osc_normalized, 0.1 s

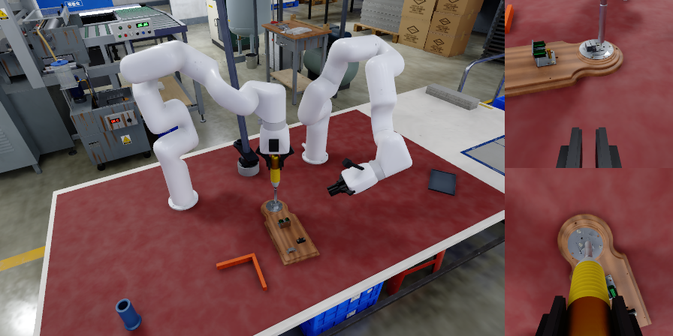R 286 -7 229, 1 0 -100, 50 87 1, 34. L 383 196 93, -30 -84 -45, -94 34 0, 10. Camera 1057 -404 858, -74 30 -60, 41 91 -6

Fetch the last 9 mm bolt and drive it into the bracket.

[0.001, -0.006, -0.007, 0.000, 0.000, 0.000, 0.54, 0.000, 0.000, 0.000, 0.000, 0.000, 0.000, 0.78]
